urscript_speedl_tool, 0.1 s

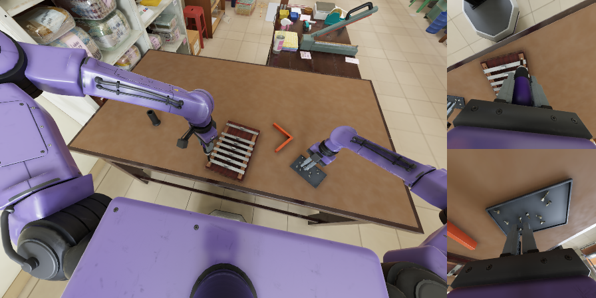R 393 673 275, -25 96 -16, 55 0 -84, 10. L -67 507 294, 1 100 1, -68 0 73, 31. Base. Camera 705, 0 88 48, 100 0 0

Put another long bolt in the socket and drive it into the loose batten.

speedl(in_tool([0.000, 0.000, 0.000, 0.00, 0.00, 0.00]), a=5) # right
rq_move(227) # right
speedl(in_tool([0.000, 0.000, 0.000, 0.00, 0.00, 0.00]), a=5) # left
rq_move(198) # left
set_base([0.000, 0.000, 0.00])
